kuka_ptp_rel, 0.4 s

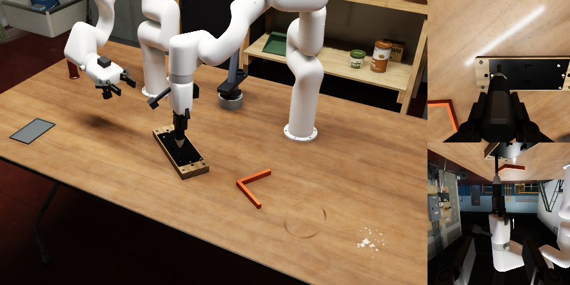R joints -10 -8 -10 151 73 86 37, 406 -212 229, 17 96 -21, -99 17 0, 60. L joints 48 2 -13 121 1 53 0, 453 46 193, 5 -4 -100, -59 -81 0, 30. Camera 1548 773 1049, -71 -39 -58, -48 88 0

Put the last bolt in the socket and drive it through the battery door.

L: GRIP(0.0)
